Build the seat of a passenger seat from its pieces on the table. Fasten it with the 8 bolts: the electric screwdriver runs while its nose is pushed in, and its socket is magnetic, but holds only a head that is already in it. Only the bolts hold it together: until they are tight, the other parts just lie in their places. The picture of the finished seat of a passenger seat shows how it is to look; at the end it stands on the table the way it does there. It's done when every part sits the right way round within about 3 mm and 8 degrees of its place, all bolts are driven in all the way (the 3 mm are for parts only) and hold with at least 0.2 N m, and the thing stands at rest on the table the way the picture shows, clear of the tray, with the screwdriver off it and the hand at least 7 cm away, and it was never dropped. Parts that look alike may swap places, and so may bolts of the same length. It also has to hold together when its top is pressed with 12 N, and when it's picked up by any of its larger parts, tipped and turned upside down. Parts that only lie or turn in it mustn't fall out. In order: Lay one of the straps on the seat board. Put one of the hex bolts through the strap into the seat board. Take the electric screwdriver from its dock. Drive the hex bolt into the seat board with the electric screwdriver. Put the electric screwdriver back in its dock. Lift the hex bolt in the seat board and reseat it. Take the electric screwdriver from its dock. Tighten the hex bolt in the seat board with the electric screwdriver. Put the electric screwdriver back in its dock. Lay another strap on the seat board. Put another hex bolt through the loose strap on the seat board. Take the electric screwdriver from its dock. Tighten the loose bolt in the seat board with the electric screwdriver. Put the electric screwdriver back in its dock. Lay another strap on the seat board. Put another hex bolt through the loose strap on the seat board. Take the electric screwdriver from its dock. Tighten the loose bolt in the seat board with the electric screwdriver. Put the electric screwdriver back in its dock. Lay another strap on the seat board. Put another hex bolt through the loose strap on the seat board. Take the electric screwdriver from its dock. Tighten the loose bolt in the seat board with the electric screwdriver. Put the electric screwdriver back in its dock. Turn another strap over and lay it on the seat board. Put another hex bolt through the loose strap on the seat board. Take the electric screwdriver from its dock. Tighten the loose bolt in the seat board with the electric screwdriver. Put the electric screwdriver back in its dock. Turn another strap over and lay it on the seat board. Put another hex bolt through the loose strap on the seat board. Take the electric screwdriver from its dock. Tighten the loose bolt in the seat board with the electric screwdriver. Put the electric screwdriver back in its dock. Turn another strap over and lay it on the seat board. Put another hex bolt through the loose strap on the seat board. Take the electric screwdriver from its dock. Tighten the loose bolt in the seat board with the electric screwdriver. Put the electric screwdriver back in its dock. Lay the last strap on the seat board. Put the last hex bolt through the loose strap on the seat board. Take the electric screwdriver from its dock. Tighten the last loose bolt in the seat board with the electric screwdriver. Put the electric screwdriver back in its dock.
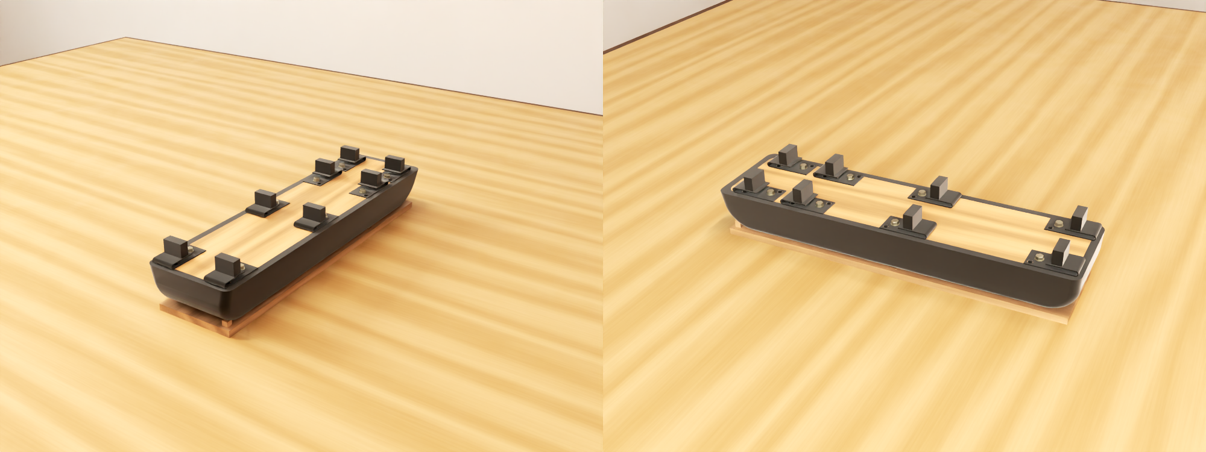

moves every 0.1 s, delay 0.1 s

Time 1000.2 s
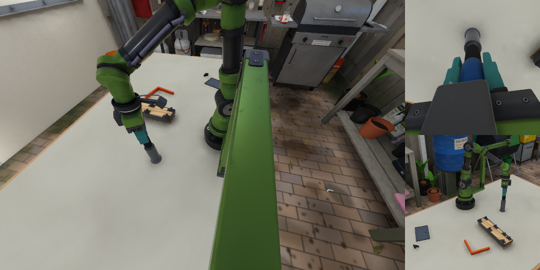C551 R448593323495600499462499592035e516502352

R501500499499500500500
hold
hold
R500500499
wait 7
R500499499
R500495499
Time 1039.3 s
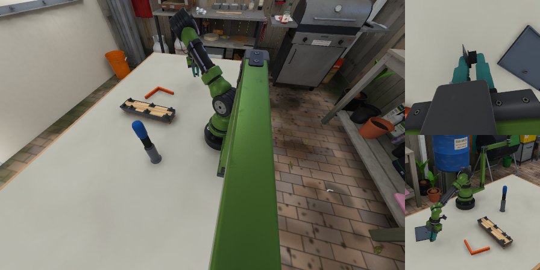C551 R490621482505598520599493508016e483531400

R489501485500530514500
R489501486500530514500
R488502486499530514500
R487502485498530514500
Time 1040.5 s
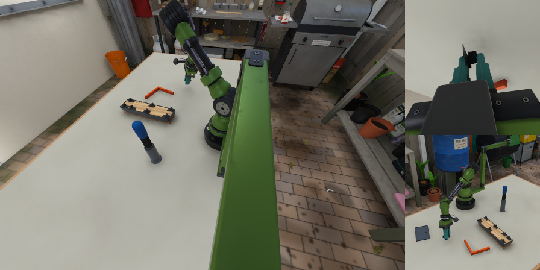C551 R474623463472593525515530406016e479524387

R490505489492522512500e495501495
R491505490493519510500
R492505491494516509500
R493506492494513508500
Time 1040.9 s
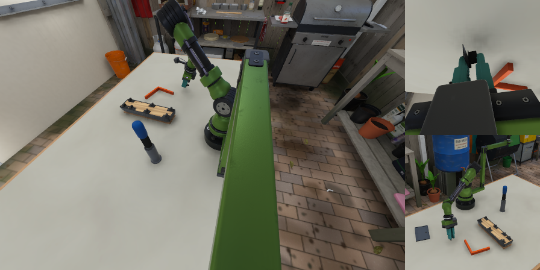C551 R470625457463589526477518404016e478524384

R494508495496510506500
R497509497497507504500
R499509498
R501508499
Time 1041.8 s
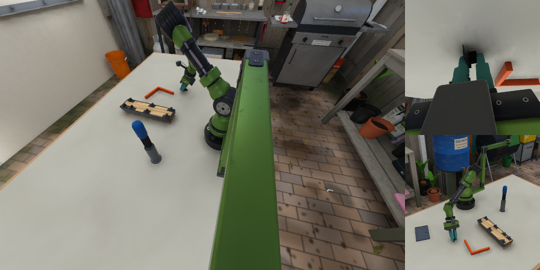C551 R468630455458587526460508409016e476526386

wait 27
R500501500500500499515
hold
hold
R500501500500500500500
hold
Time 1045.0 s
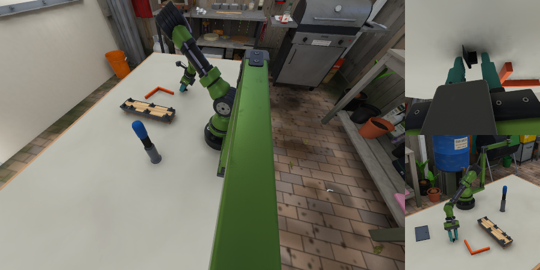C551 R468630455459587526460509409031e476526386

hold
hold
R501496499
R503492498
R505488498501497498500
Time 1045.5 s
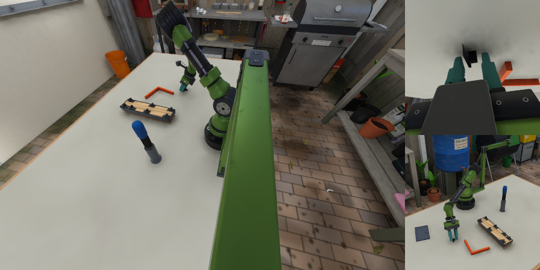C551 R468629454459587526460508409031e476526386

R505485498503492495500
R504484498505485490500
R504485499507479486500
R503488501508475484500
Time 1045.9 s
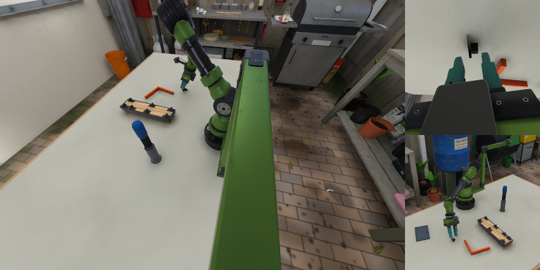C551 R470623454464590525477517404031e479522382

R502490502508473483503
R500490501507472482500
R501490502506472482500
R501491502504472483500
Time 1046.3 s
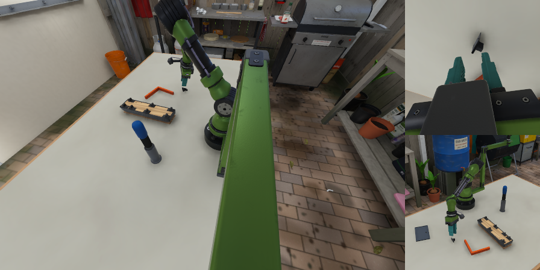C551 R471617454481595523529528408034e478520376

R502492502503471483500
R503492502502471483500
R502492502501471483500e493504497
R501494502500472484500
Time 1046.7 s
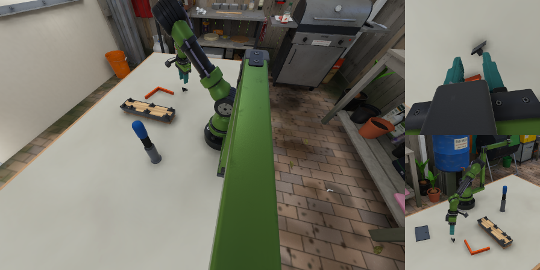C551 R472614455494598521567520428034e478520375

R501496502499474485500
R501499502498480488500
R501501502498486492500
R501505501499491495500
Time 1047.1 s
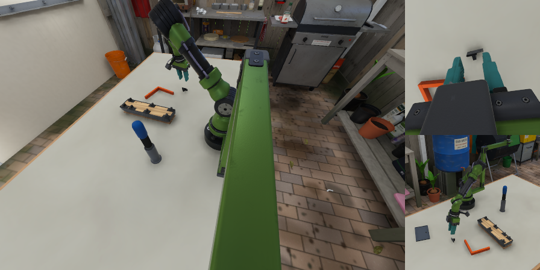C551 R472613456507598519590502456034e475522375

R500507500
hold
hold
hold
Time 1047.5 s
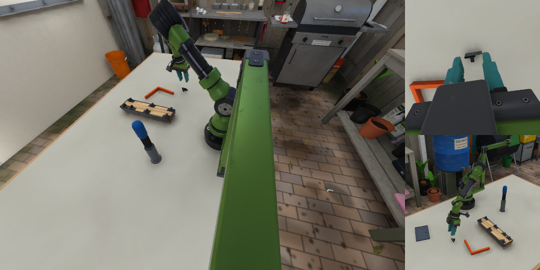C551 R472615456509598519592500460034e474523376

hold
hold
hold
hold
hold
hold
hold
R500501500
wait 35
R500500499501500499481
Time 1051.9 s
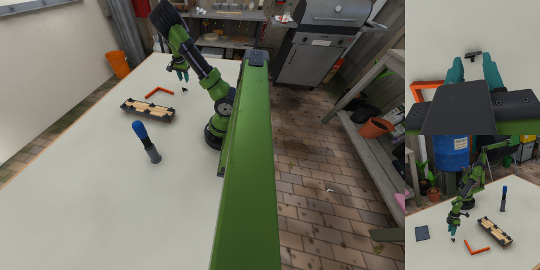C551 R472615456509598519592500460034e474523376

R499502498504500498500
R498506496508500497500
R497509495514500494500
R496512492520500491500
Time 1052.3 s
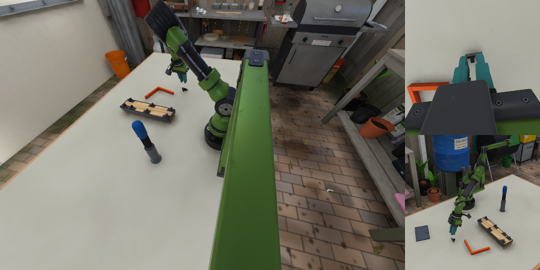C551 R471617455514594531592500460015e470525370

R495515489525500489500
R494515489526500490500
R494514492524500491500
R496513497518500493500
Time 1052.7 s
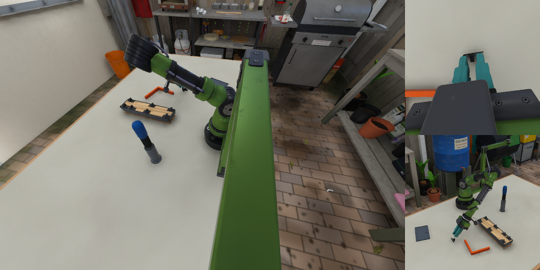C551 R469624450527574562592500460015e456543347

R499513501511499495500
R502513504506500497500
R502511505502500499500
R501507505
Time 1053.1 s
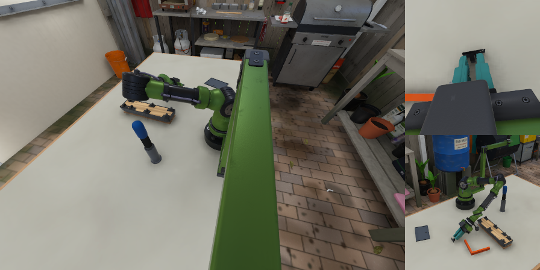C551 R469628451530564570592500461015e451555342

hold
hold
hold
hold
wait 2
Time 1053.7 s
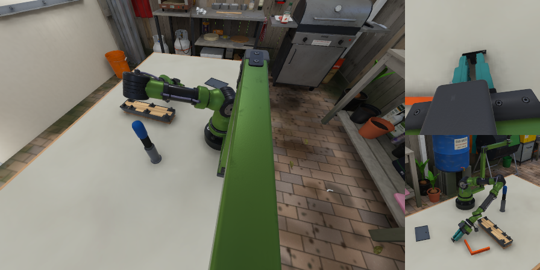C551 R469630452530565570592500461015e451555344

hold
hold
R500500500500500500485
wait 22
R500499500
R500495501
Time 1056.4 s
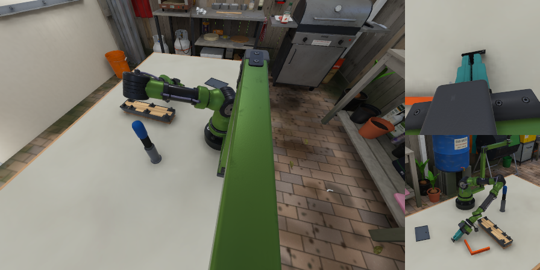C551 R469630452530565570592500461007e451555344

R499490500499500500500
R495485496496500501500
R490484493493500503500
R485486490489500504500
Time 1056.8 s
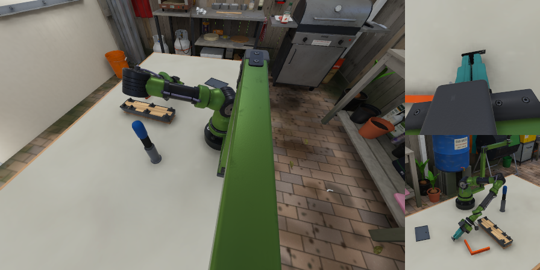C551 R468626452529567568592500461007e452551344

R481487486485500505500
R475488481480500506500
R468489477476499508500
R462488474472499510500
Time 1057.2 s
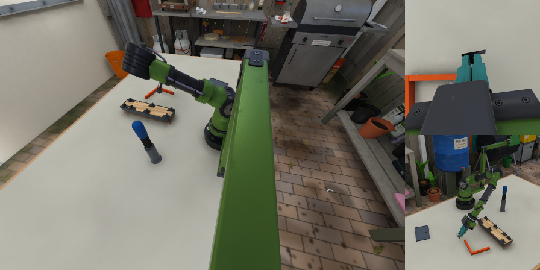C551 R458619444522585548592498461007e461534350

R457488471469499511500
R456489469468499511500e510490536
R456490468468499512500
R456492468467499513500
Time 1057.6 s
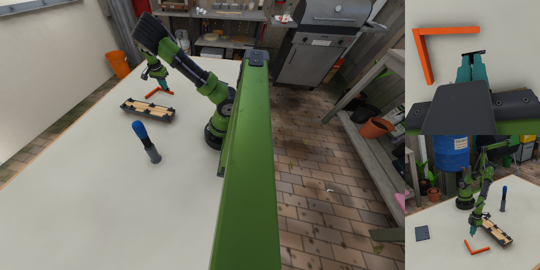C551 R442614434509599512593496464007e466528361

R457493470467499513500
R458495470468499512500
R460496471470499512500
R464498475474500511500
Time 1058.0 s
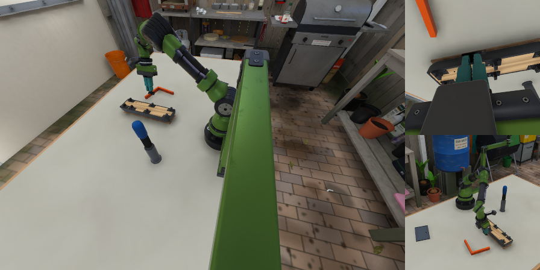C551 R423611421491593465594497467007e467532378

R470501481478500509500
R477503485483500507500
R484504490488500505500
R491506494494500503500
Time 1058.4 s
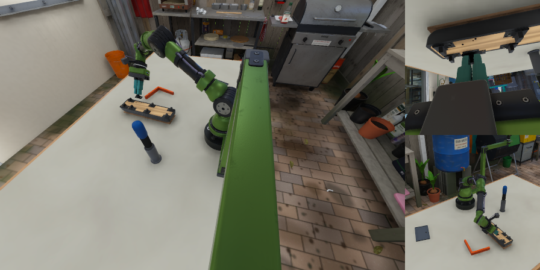C551 R410611412480575437595499469007e465542389

R497507497497500501500
hold
hold
hold
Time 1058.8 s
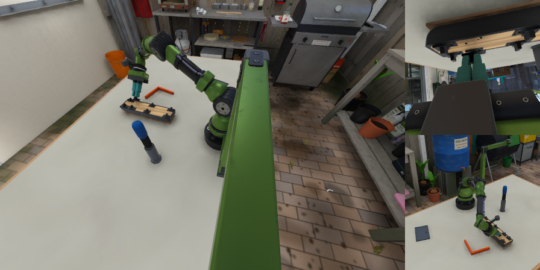C551 R408613410478570432595499469007e464545391

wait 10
R500502500
R500506501
R500509501
R499509501
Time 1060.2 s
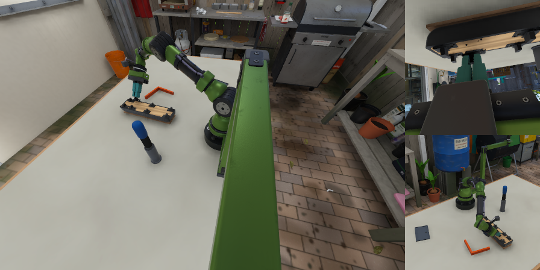C551 R408614411478570432595499469007e464545392

R500509501
R500507500
R500505500
R500503500
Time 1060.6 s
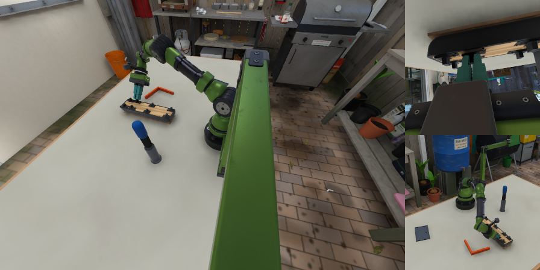C551 R408618411478570432595499469007e464548392

R500502500
R500502500501500500500
hold
hold
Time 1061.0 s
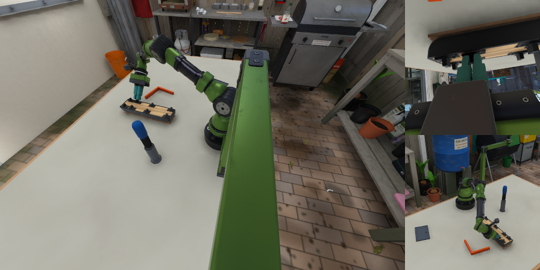C551 R408618411478570432595500469007e464548392

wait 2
R500502500
hold
R501502500
R501501500
hold
R499500501
hold
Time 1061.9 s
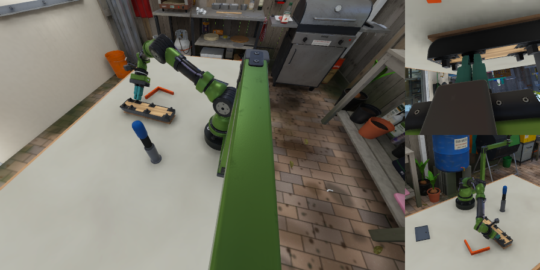C551 R408618411478571433595500469007e464547392

R499500499
hold
R499500500
hold
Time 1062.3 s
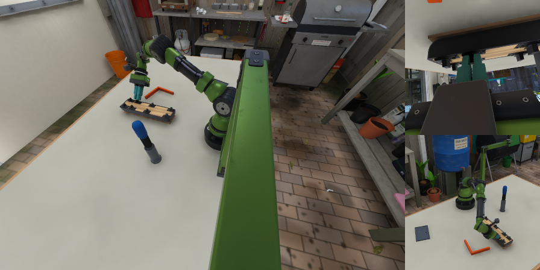C551 R408618411478571433595499469007e463548392

R501500500
hold
R501501500
hold
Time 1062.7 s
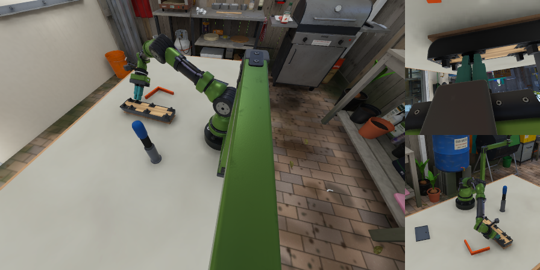C551 R408618411478571433595500469007e464547392

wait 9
R501501500500500500504
R500500500
R500500500500500500515
R500500500500500500509
R500499501
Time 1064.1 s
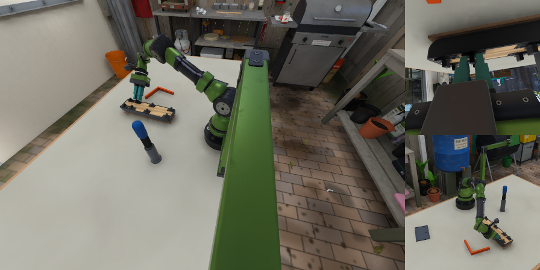C551 R408618411478570433595500469021e464547392

R501495503
R502493505500501499500
R505492507500504496500
R510494509500507492500
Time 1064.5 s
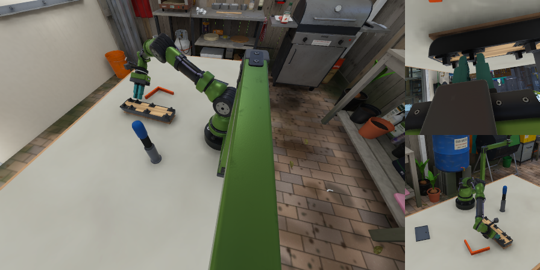C551 R409617412478571433595500468016e464547393

R515495511499511488500
R519496512499515486500
R522497513499518483500e500493493
R524498513499520481505
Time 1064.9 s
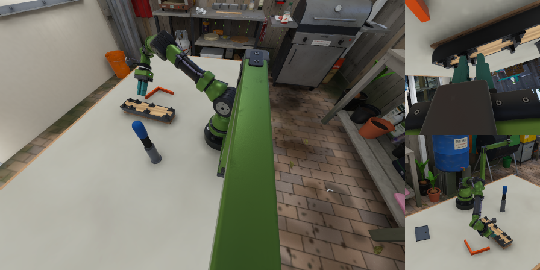C551 R415614417478573436587484453016e466544392

R527498515499522480500
R529498516499524479500
R530498516500525479500
R529499516500526479497
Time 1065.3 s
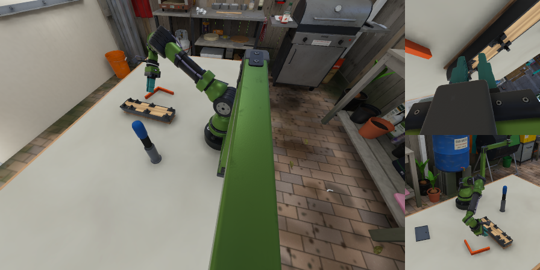C551 R426613423480579441558461429021e466541389

R529499515500527480500
R529499515500527481507
R528498514500527481500
R528498513500528481500
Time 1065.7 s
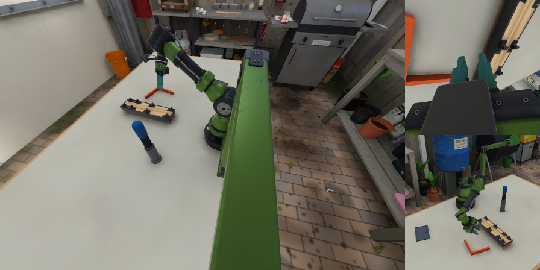C551 R441612430483585450506450414018e465540387

R528499513501528482500e493506495
R528500514501528483500
R529501515501529484500
R530502516501529484500
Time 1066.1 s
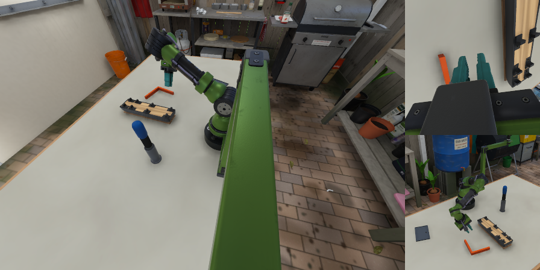C551 R453612436486589457456456422018e463543385

R530503516502529485500
R530503515502530486500
R529502515502530486500
R529502516502530487500e494520507
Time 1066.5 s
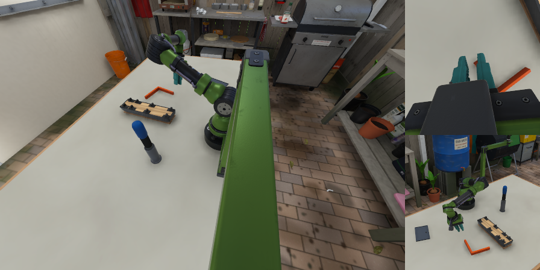C551 R465613442488593464422469446018e461547387

R529502516503531488500
R529502515503531488500
R528502515503531489500
R528502514503532490500
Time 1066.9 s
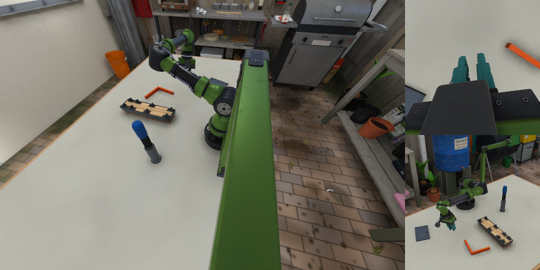C551 R479614449492596474401489493018e459557392

R528503514503532491500
R528504514503531491500
R528505516504532492500
R528505516504532493500
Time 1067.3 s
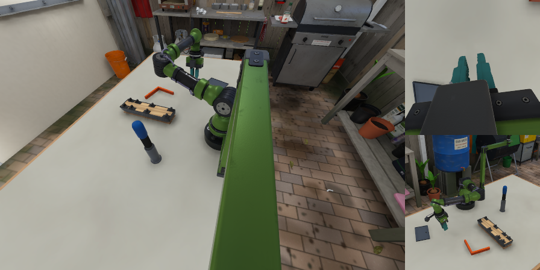C551 R490615455494598481406501535018e460564396

R529506516504532493500
R529507515505532494500
R529506515505532495500e513531517
R529505515505531496500
